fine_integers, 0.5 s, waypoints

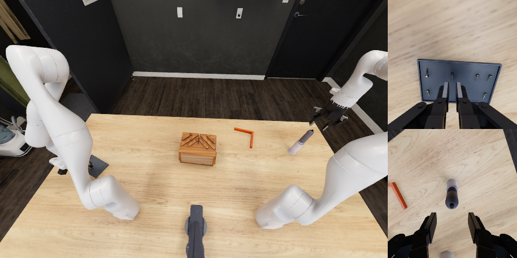R 439 -593 1030, 0 0 -100, -50 -87 0, 50. L 256 617 814, 6 -3 -100, 35 94 -1, 10. Camera -83 4 1581, 64 4 -77, 6 -100 0
43863,-59284,102951,-30307,8116,55,4983,25624,61694,81409,5480,30269,-263,1037

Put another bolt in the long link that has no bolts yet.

43862,-59289,102954,-30308,8117,56,4983,23985,62222,79792,5743,30140,-241,1037
